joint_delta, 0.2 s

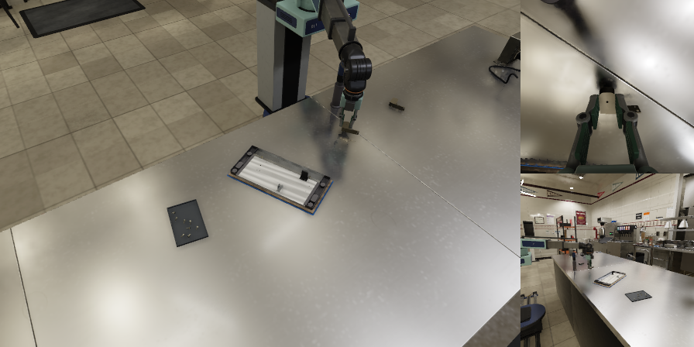R joints 28 87 138 138 1 -88 -155, 698 -338 803, -1 2 -100, 79 61 1, 24. Torso joints 580. Base. Camera 1376 -1156 1647, -56 36 -74, 54 84 -1

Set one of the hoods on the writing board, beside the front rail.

R500505500500500494500496
